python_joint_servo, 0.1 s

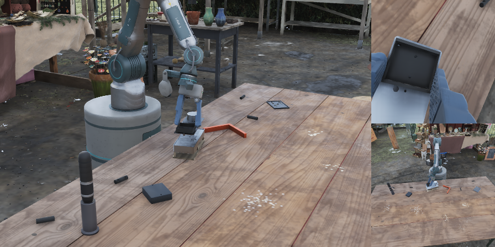R joints 13 14 132 -47 37 -81, 408 -198 122, 2 -45 -89, -96 -26 11, 60. Torso joints 77. Base. Camera 1203 -1580 703, -46 82 -34, 87 49 1
arm.servo_j([0.229, 0.237, 2.299, -0.826, 0.637, -1.407])
arm.gripper.move(0.060)
torso.move(0.077)
base.move(0.000, 0.000, 0.000)

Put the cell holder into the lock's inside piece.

arm.servo_j([0.226, 0.238, 2.298, -0.821, 0.643, -1.401])
arm.gripper.move(0.051)
